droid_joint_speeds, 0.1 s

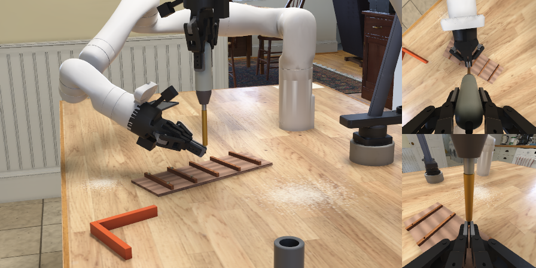R joints -2 83 -54 60 2 87 118, 421 -1 71, -78 45 -45, 50 87 0, 2. L joints 35 24 -13 85 5 72 -12, 399 12 265, 0 0 -100, -58 -81 0, 36. Camera 678 1230 450, -21 -94 -27, -97 22 -3

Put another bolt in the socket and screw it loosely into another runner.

[0.00, 0.00, 0.00, 0.00, 0.00, 0.00, 0.00, 0.98, -0.08, 0.01, -0.13, 0.00, 0.08, 0.01, 0.55, 0.70]
